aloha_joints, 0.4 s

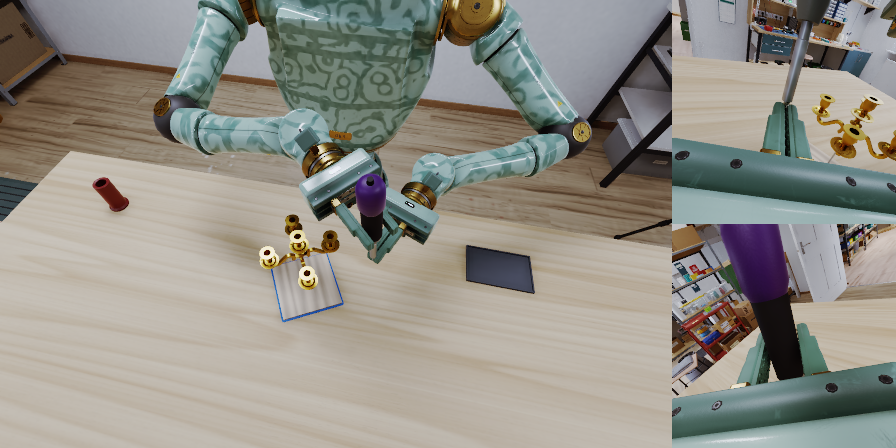R joints 74 13 -74 102 13 -48 -93, 577 137 319, 71 70 -7, 68 -71 -18, 29. L joints 44 54 -66 126 -18 -47 -82, 535 142 190, 90 -42 -11, -42 -91 0, 2. Torso joints 281. Base. Camera 827 130 690, -56 -12 -82, -21 98 0
[0.768, 0.950, -1.148, 2.199, -0.314, -0.817, -1.440, 0.02, 1.300, 0.227, -1.287, 1.778, 0.224, -0.846, -1.627, 0.27, 0.281, 0.000, 0.000, 0.000]

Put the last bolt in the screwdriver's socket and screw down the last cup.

[0.767, 0.950, -1.147, 2.197, -0.318, -0.813, -1.438, 0.03, 1.292, 0.224, -1.287, 1.787, 0.218, -0.856, -1.623, 0.01, 0.281, 0.000, 0.000, 0.000]
